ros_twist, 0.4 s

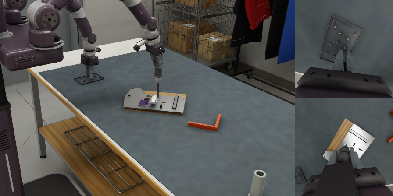R 608 -203 201, 29 -1 -96, -4 -100 0, 39. L 434 205 34, -6 -1 -100, 28 -96 0, 11. Base. Camera -422 -1491 845, 54 71 -45, 81 -59 2

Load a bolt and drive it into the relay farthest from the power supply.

right_twist: {linear: {x: 0.000, y: 0.000, z: 0.000}, angular: {x: 0.00, y: 0.00, z: 0.00}}
right_gripper: {position: 0.029}
left_twist: {linear: {x: 0.000, y: 0.000, z: -0.024}, angular: {x: 0.00, y: 0.00, z: 0.00}}
left_gripper: {position: 0.011}
cmd_vel: {linear: {x: 0.000, y: 0.000}, angular: {z: 0.000}}
